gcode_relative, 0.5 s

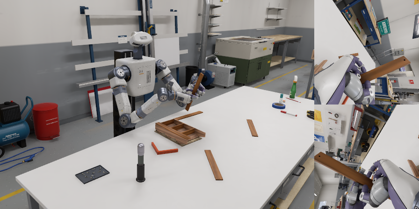R 586 10 312, 9 98 20, 91 0 -42, 12, tips 17 28 107, 18 65 107, 6 45 63, -10 43 56, -21 42 51. L 594 -5 334, 11 -98 15, -91 -4 42, 13, tips 16 -28 106, 17 -66 107, 6 -45 63, -10 -43 56, -22 -41 51. Base. Camera 1551 -1438 815, -63 70 -33, 74 67 3

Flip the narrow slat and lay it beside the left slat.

T1 G91 G1 X0.0 Y0.0 Z0.0 A0.0 B0.0 C0.0 S0.0
T1 M100 (index) 0.2 -0.5 -0.9
T2 G91 G1 X0.0 Y0.0 Z0.0 A0.0 B0.0 C0.0 S24.3
T2 M100 (thumb) -0.1 5.5 0.8
T2 M100 (index) -0.7 -6.2 -0.2
T2 M100 (middle) 0.0 0.3 8.4
T2 M100 (ring) 0.3 2.9 8.8
T2 M100 (little) 0.2 1.6 6.0
